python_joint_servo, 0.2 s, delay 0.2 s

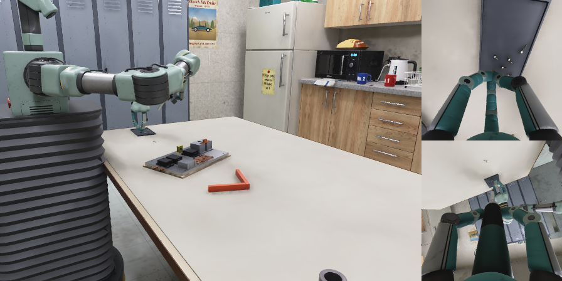R joints 86 54 -76 104 -70 67 76, 491 -106 251, 3 84 -54, -63 44 64, 26, tips 0 -22 145, 22 12 146, -12 9 145. L joints 75 45 -80 108 -138 113 60, 472 222 35, 0 0 -100, 82 58 0, 0, tips 0 5 146, 5 -1 146, -5 -4 146. Torso joints 271. Base. Camera -10 -1335 421, 48 83 -27, 87 -50 1
right.servo_j([1.508, 0.938, -1.329, 1.812, -1.218, 1.170, 1.319])
right.gripper.move(0.026)
right.move_thumb(0.000, -0.022, 0.145)
right.move_index(0.022, 0.012, 0.146)
right.move_middle(-0.012, 0.009, 0.145)
left.servo_j([1.302, 0.785, -1.393, 1.888, -2.405, 1.974, 1.049])
left.gripper.move(0.000)
left.move_thumb(0.000, 0.005, 0.146)
left.move_index(0.005, -0.001, 0.146)
left.move_middle(-0.005, -0.004, 0.146)
torso.move(0.271)
base.move(0.000, 0.000, 0.000)

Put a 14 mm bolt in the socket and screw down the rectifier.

right.servo_j([1.510, 0.938, -1.329, 1.812, -1.218, 1.172, 1.319])
right.gripper.move(0.011)
right.move_thumb(0.001, 0.008, 0.127)
right.move_index(-0.015, -0.011, 0.118)
right.move_middle(0.017, -0.011, 0.120)
left.servo_j([1.314, 0.785, -1.394, 1.889, -2.399, 1.983, 1.039])
left.gripper.move(0.026)
left.move_thumb(0.000, -0.015, 0.133)
left.move_index(-0.020, 0.012, 0.125)
left.move_middle(0.020, 0.012, 0.125)
